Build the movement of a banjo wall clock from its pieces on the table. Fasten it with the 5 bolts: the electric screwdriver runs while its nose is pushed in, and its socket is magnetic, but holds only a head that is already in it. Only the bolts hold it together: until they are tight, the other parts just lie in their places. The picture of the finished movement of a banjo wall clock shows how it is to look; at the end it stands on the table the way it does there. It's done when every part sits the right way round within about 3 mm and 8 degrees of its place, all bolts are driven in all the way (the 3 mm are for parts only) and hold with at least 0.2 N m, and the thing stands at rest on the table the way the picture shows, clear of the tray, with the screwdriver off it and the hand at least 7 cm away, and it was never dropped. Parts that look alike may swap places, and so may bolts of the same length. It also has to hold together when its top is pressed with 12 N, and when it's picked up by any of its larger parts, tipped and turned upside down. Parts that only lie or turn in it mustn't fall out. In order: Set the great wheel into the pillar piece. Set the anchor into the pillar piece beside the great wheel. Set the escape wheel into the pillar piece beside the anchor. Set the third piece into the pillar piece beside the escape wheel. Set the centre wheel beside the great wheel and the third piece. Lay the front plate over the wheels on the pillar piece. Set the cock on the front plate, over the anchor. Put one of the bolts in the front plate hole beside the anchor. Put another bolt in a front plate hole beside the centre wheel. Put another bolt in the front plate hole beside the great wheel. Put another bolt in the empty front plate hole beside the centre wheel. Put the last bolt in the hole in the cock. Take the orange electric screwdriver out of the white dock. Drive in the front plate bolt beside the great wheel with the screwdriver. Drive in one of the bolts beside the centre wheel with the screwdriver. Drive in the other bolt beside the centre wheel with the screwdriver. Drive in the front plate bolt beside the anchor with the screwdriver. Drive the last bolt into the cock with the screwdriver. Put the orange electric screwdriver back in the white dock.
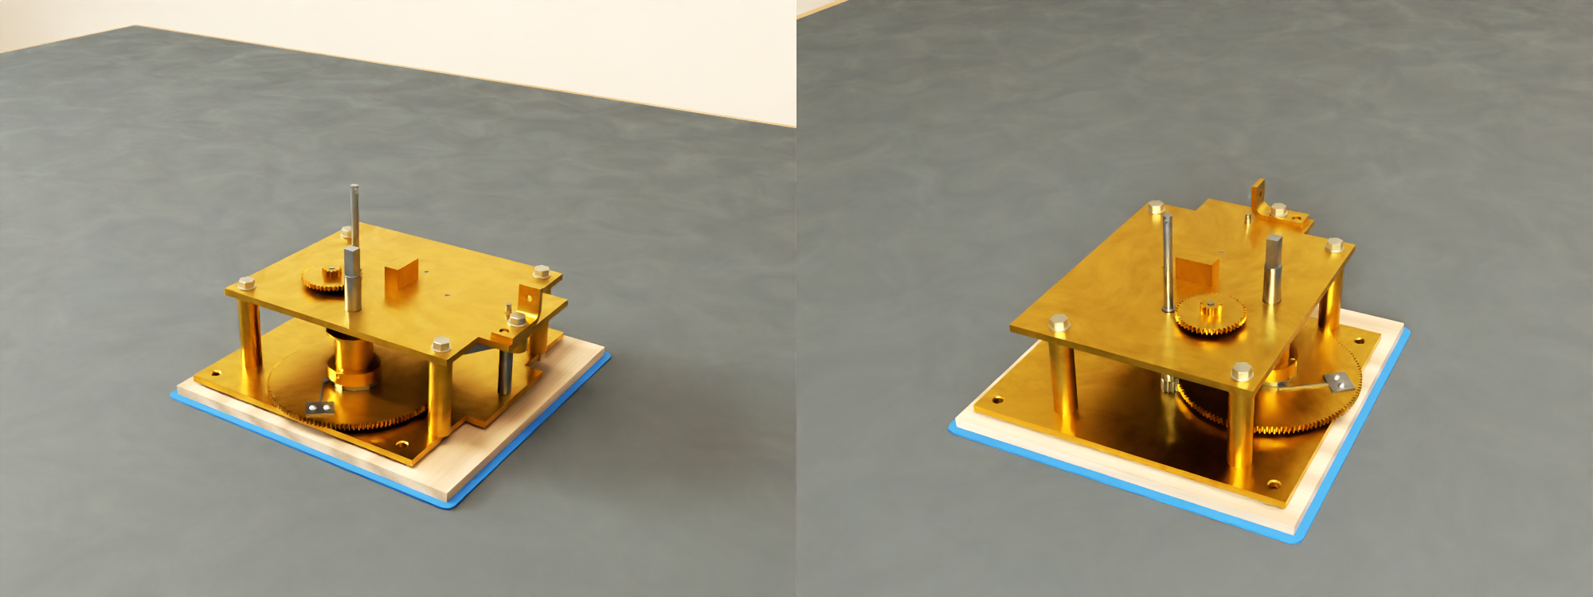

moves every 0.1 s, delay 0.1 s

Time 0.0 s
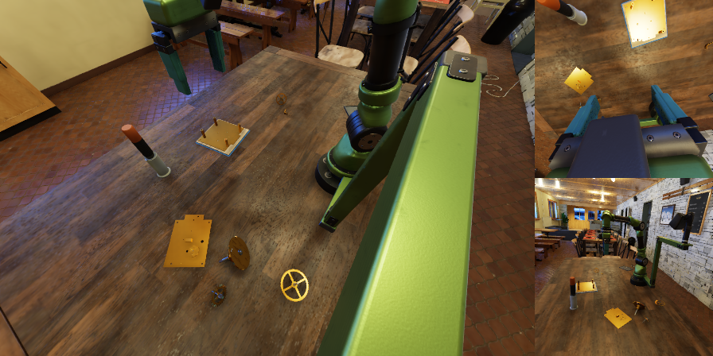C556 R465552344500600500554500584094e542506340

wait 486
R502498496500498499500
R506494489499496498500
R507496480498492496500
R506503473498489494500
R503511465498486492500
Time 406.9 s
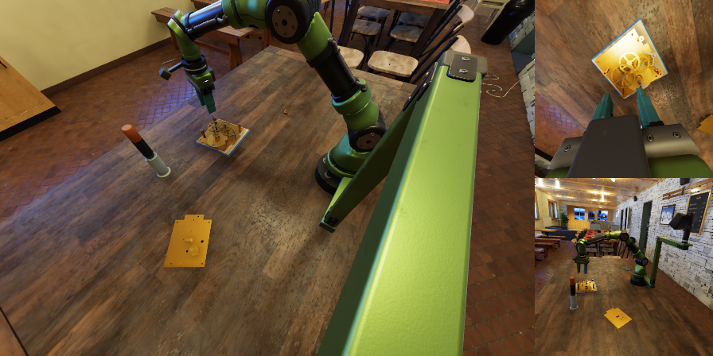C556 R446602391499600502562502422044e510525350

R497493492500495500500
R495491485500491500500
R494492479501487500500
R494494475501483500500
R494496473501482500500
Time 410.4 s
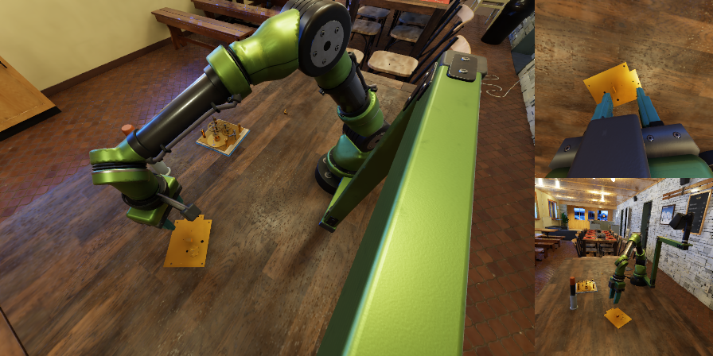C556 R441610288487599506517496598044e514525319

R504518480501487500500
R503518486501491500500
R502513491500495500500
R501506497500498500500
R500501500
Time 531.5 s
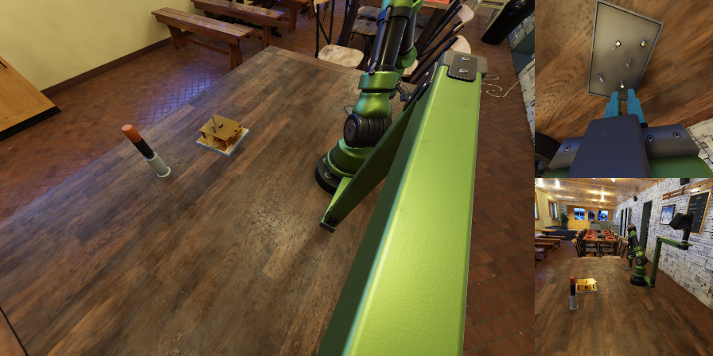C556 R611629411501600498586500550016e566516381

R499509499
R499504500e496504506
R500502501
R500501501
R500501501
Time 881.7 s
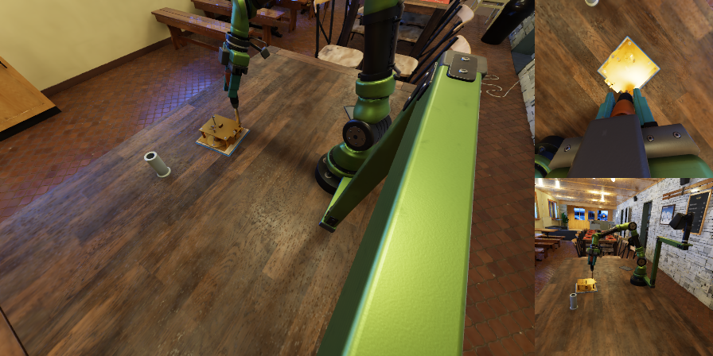C556 R467589393470594484454501589034e544509360

hold
hold
R500506500
hold
hold
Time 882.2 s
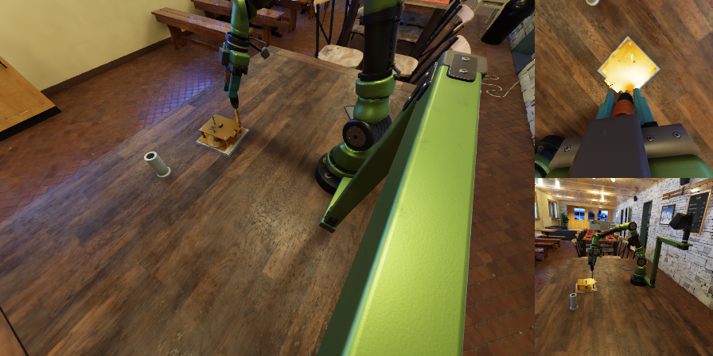C556 R467590393470594483453501588034e544509360

hold
hold
hold
hold
hold
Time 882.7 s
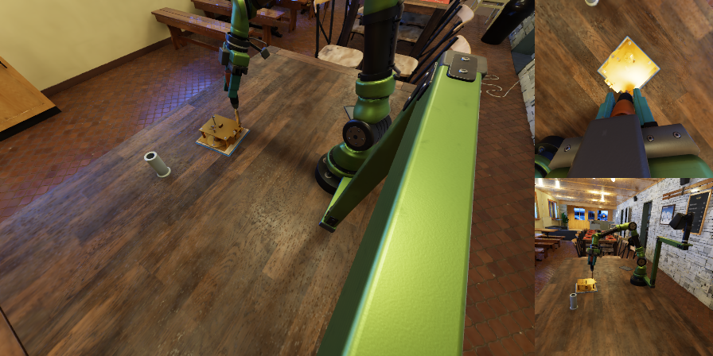C556 R467590393470594484454501589034e544509360

hold
hold
hold
hold
hold
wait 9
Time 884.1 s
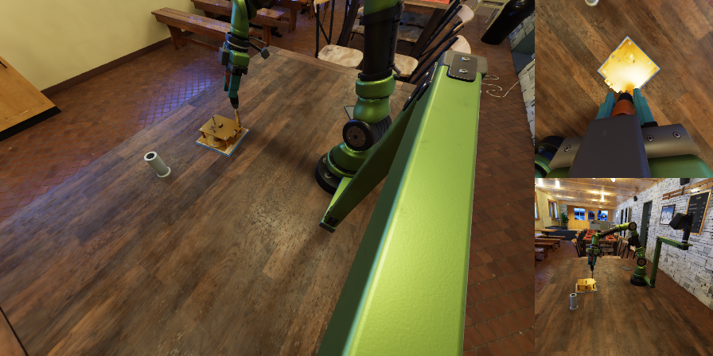C556 R467590393470594484454501589034e544509360

hold
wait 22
R500503500
R500498500
R501491500
R501486498
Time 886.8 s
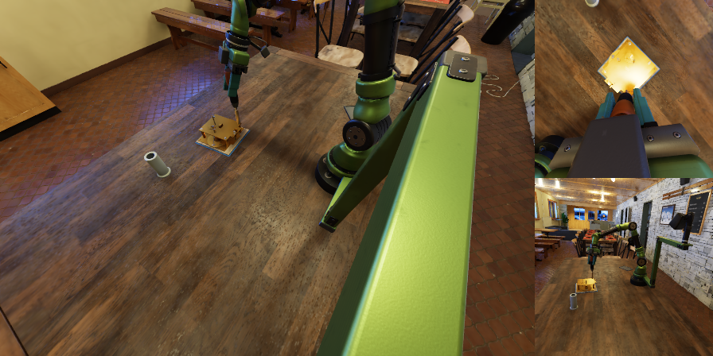C556 R467588393470594484454501589034e545509360

R500482489
R498484479
R496489471500500501500
R495494469
R496500475
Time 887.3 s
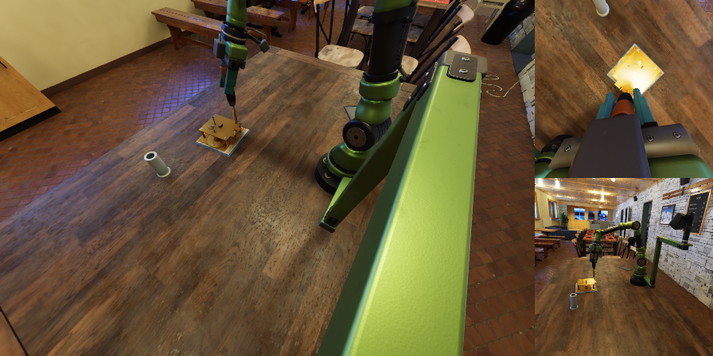C556 R466581383469594484454500589034e548507354

R498504484
R499504492
R499502498
R500501500
R500501500
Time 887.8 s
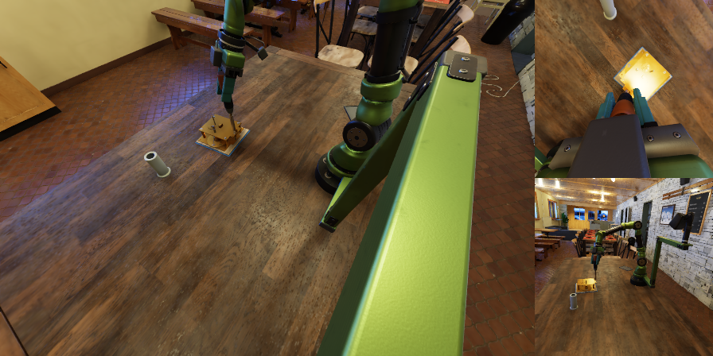C556 R465583377469594484454500589034e549506352

hold
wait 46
R500500501
R500501501
R500502501
R500503500
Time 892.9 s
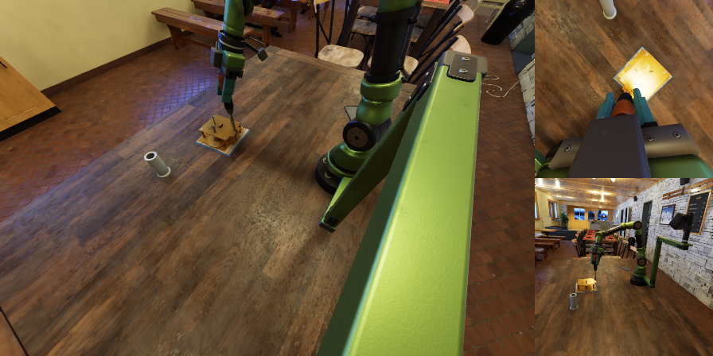C556 R465584377469594484454500589034e549506352

R500503500
R500502501
R501502501
R501503501
R500503500
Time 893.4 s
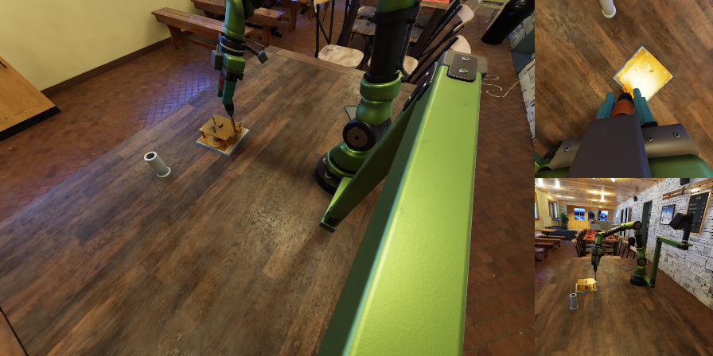C556 R465585377469594484454500589034e548506352

R500503500
R500499500
hold
hold
hold
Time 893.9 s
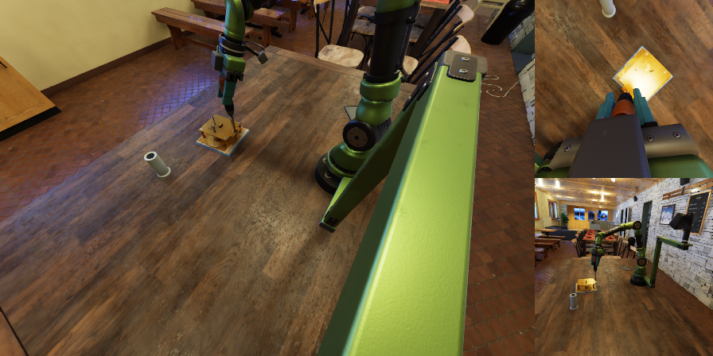C556 R465586378469594484454500589034e548506352

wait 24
R500500500
hold
R500501500
hold
R500501499
hold
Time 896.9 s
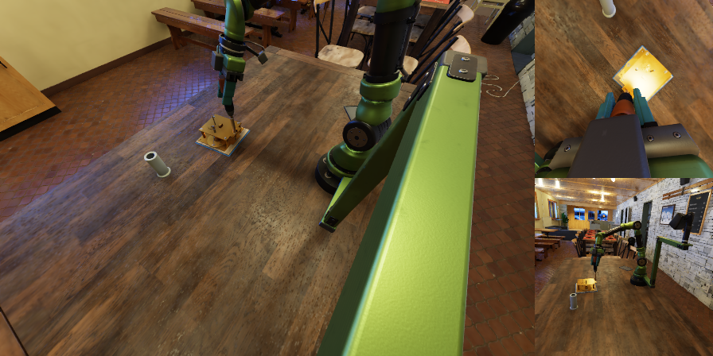C556 R465586377469594484454500589034e548506352

hold
R499500500
hold
hold
hold
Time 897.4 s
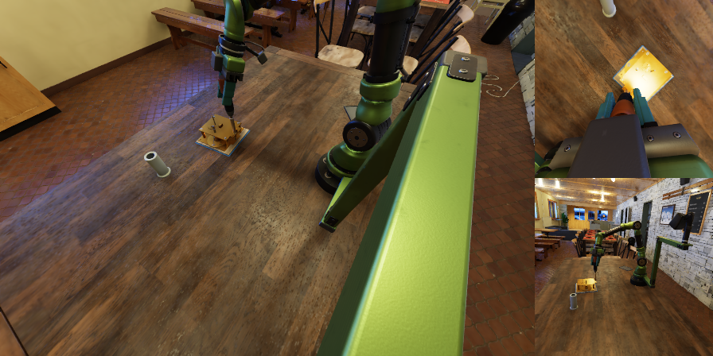C556 R465586377469594484454500589034e548506353

hold
hold
hold
hold
hold
hold
hold
hold
hold
hold
hold
hold
hold
hold
hold
hold
hold
hold
hold
hold
hold
hold
hold
hold
hold
hold
hold
hold
R499499500
hold
R499500500
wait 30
R500501500
R500503500
R500505500
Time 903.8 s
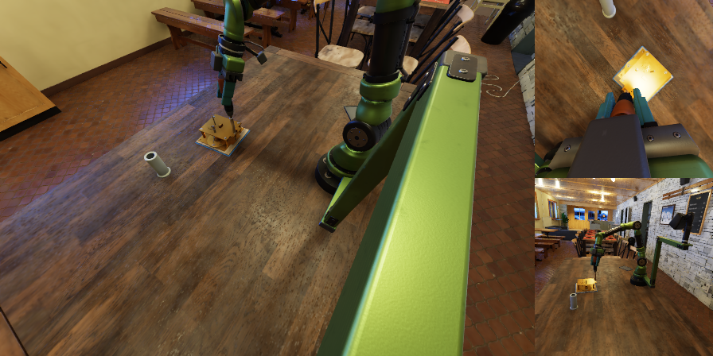C556 R465586377469594484454500589034e548506353

R500505500
R500504500
R500504500
R499505500
hold
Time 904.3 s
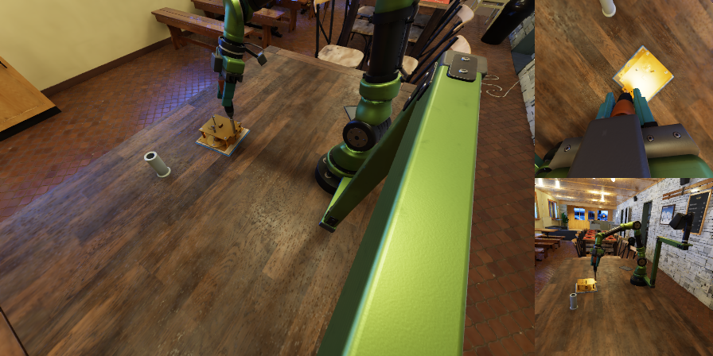C556 R465587377469594484454500589034e547506353

R500505500
hold
R500505500
hold
R500505500
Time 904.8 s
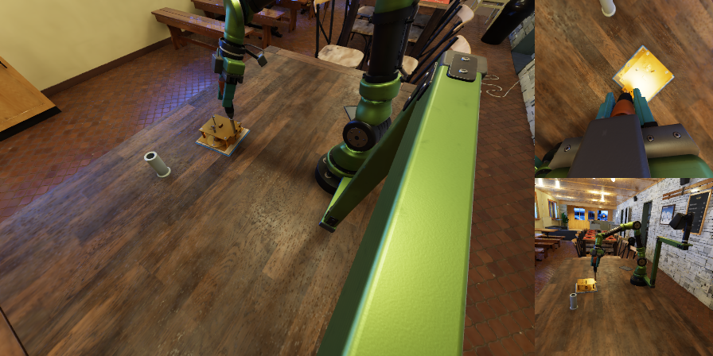C556 R465588377469594484454500589034e547507353

hold
R500505500
hold
R500506500
hold
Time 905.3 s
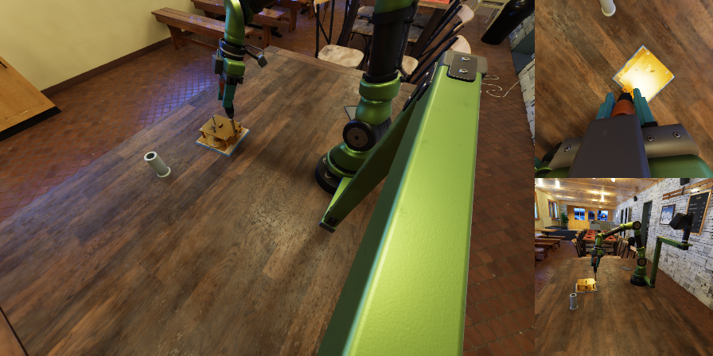C556 R465588377469594484454500589034e547507353

hold
hold
hold
hold
hold
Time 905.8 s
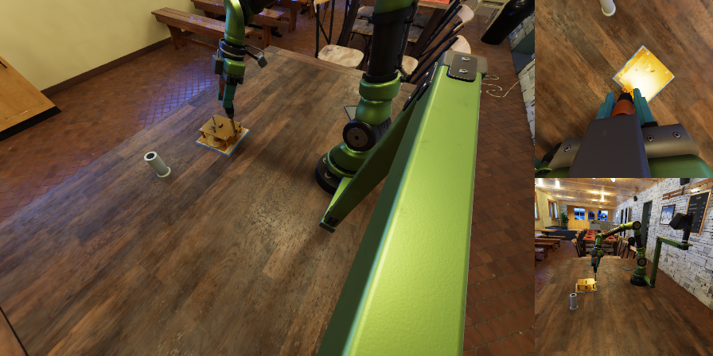C556 R465588377469594484454500589034e547507353

hold
hold
R499505500
hold
R500505500
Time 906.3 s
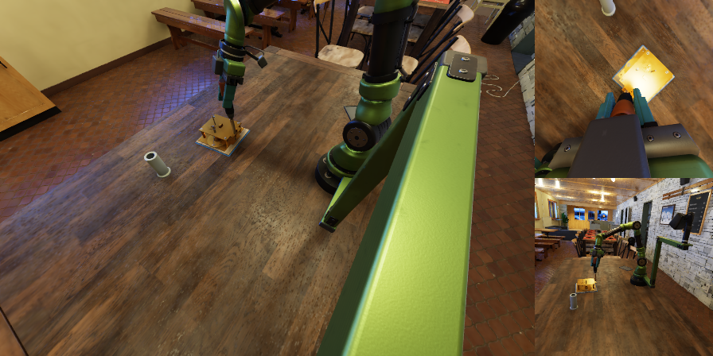C556 R465588377469594484454500589034e547507353

R500505500
hold
hold
R500506500
hold
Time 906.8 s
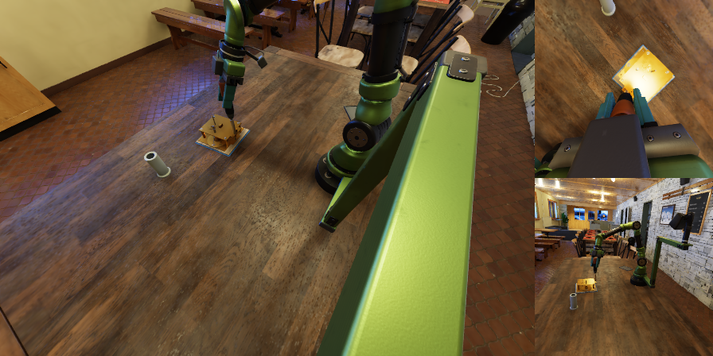C556 R465589377469594484454500589034e547507353

hold
hold
hold
hold
hold
